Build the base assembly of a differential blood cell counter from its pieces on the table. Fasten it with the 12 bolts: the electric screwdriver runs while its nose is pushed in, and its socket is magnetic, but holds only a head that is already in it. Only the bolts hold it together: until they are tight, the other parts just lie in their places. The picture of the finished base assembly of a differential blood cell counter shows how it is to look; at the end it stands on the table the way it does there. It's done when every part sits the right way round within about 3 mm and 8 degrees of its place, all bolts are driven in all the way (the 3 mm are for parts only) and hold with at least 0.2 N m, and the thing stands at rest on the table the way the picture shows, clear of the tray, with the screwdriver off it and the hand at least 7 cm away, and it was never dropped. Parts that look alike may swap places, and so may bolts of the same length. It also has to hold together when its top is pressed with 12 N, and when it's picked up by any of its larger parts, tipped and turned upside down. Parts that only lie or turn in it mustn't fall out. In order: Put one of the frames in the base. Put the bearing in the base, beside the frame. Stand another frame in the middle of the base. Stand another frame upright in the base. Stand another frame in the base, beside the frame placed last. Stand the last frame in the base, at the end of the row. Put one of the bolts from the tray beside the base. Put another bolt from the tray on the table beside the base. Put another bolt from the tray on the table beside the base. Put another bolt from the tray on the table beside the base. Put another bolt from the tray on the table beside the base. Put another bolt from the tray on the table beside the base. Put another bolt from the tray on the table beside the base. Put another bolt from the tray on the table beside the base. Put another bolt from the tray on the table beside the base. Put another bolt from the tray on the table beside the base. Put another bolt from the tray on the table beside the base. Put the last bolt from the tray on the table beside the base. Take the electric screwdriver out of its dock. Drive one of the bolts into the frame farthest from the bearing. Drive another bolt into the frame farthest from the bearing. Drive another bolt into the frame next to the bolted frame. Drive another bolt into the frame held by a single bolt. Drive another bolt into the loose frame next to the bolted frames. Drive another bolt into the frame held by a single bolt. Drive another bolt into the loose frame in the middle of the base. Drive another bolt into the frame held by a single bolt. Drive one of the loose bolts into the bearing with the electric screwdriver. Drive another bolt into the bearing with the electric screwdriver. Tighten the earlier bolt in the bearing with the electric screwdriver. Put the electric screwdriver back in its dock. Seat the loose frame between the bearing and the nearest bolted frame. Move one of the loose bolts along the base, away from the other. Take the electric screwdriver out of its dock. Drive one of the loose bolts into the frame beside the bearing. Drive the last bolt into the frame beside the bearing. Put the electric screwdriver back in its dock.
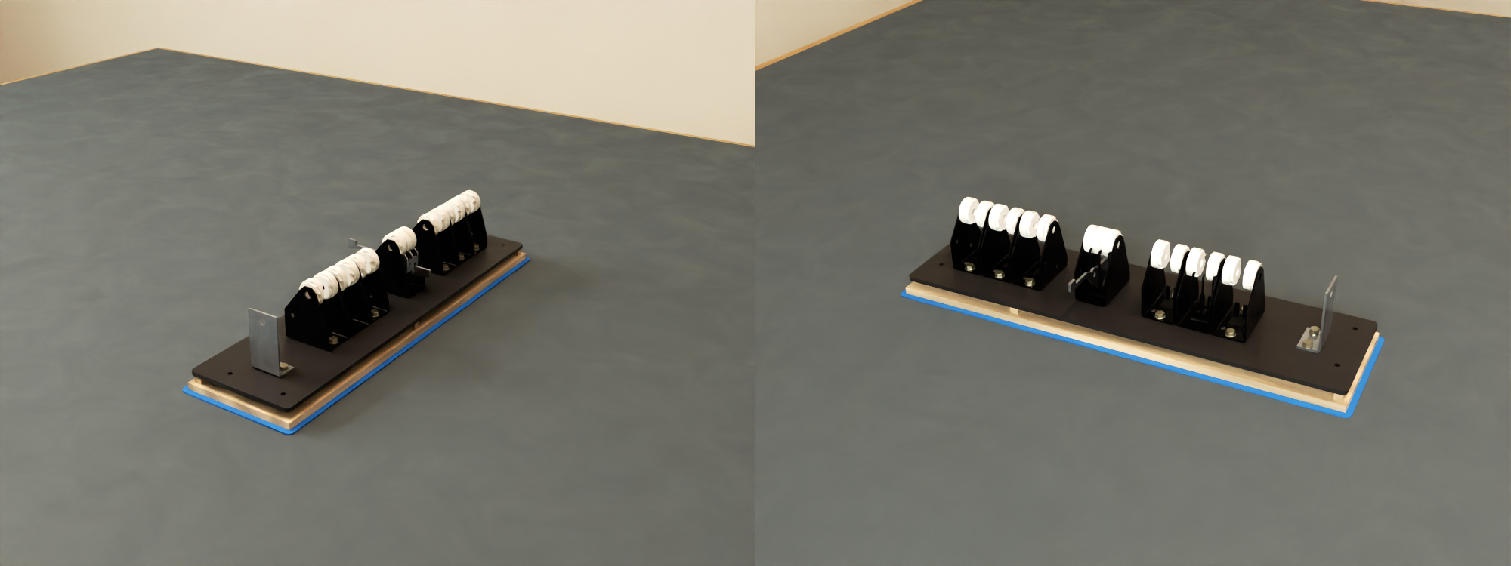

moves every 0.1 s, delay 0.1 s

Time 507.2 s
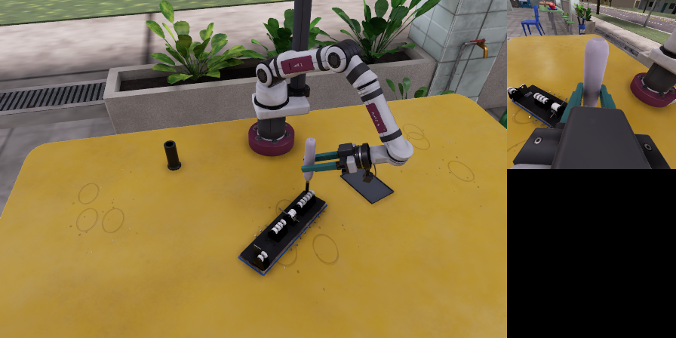C543 R530675449409535523526503596030

R498501499
R498500499
R499500498
R500501498
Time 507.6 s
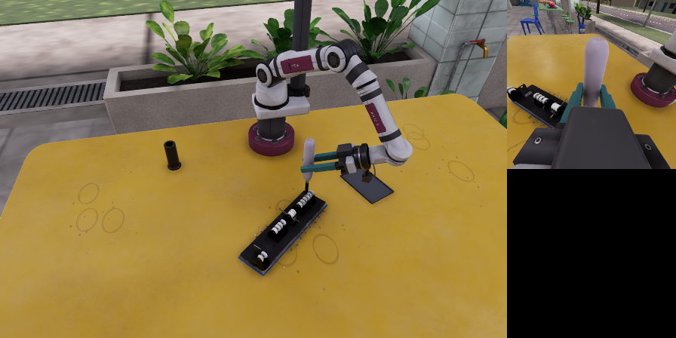C543 R530675448410535524526502597030

R502501499
R503500500
R502500501
R501501501
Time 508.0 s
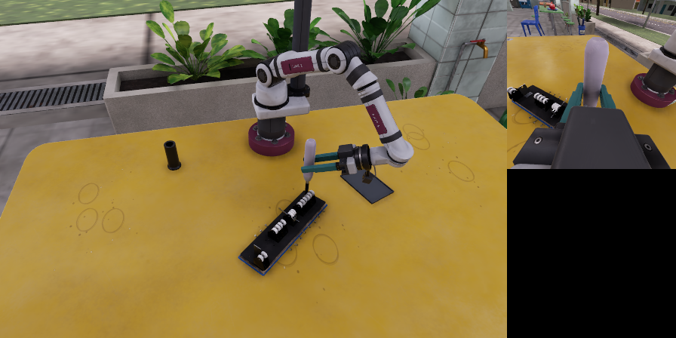C543 R530675448409534524526503596030

R501501502
hold
R499501501
R498501500
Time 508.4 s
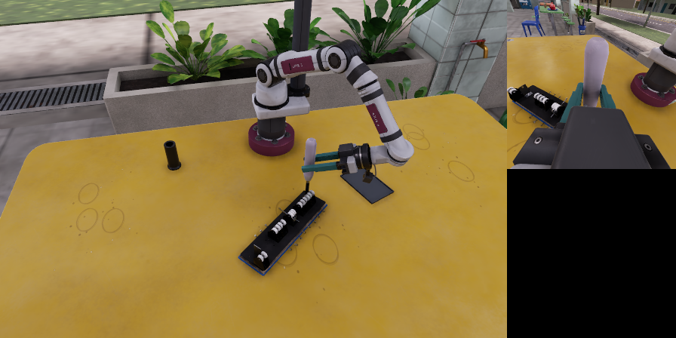C543 R531675449409534523526504597030

R498501499501500500500
hold
hold
hold
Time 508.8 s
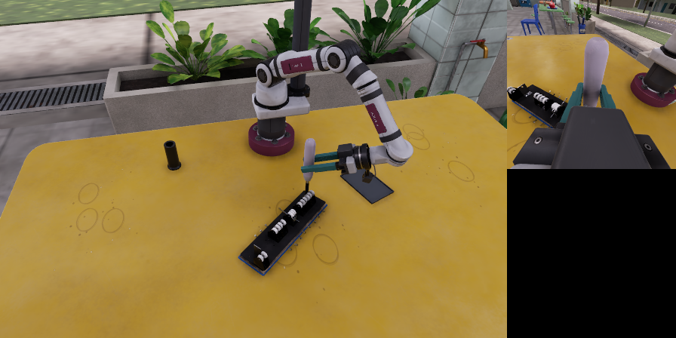C543 R530676448409535524526503597030

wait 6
R500500501
R501499501
R500500502
hold
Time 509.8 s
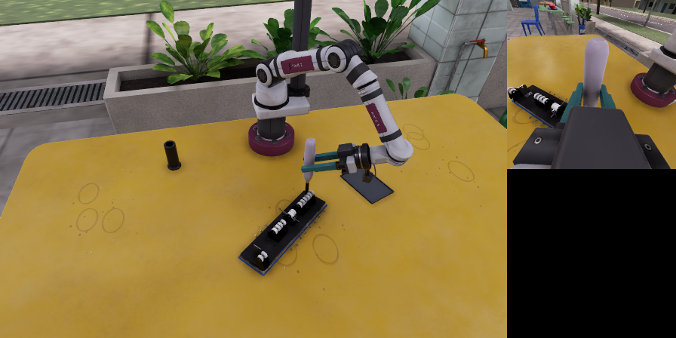C543 R530675448409535523526503597030

R499500501
hold
R498500499
hold
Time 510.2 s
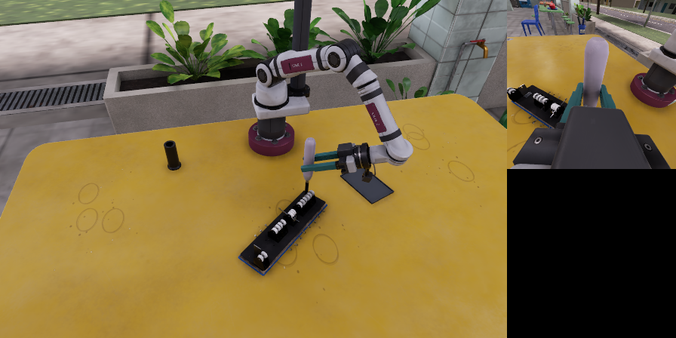C543 R530675449409535523526503597030

R499500498
hold
R501500498
R502500498
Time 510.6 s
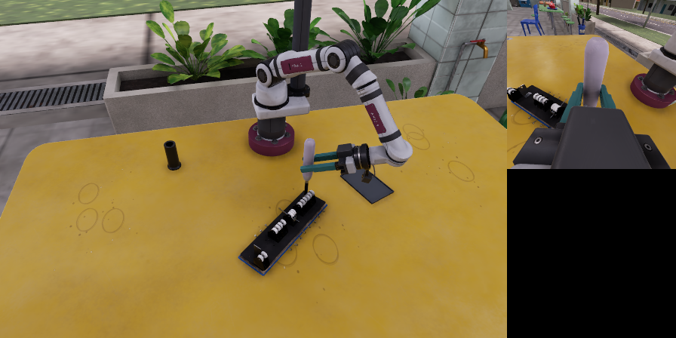C543 R530675448409535524526502597030

R502500499
R502500500
R502500501
R502500501
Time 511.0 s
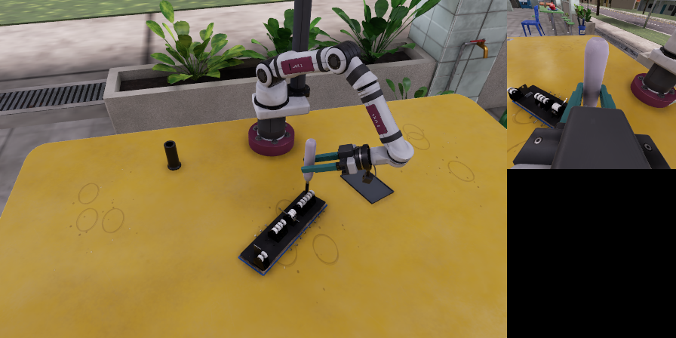C543 R531675448409534524526503597030

R501500502
R501500503
R500500503
R499500502
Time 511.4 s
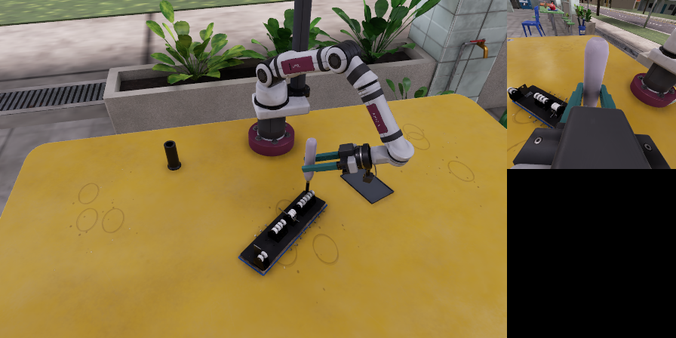C543 R531675449409534523526503597030

R498500501
R498500500
R499501499
R500501498
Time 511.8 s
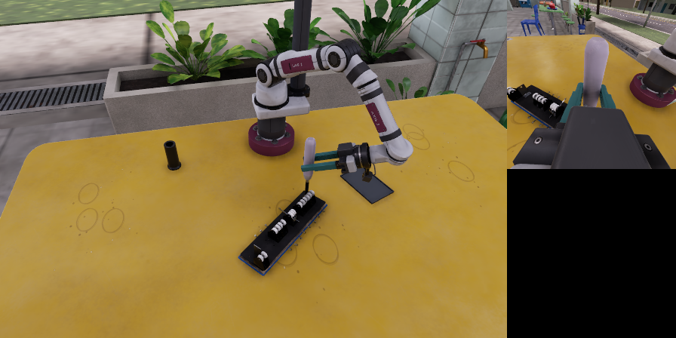C543 R530675449409535524526503597030

R500501498
hold
hold
hold
hold
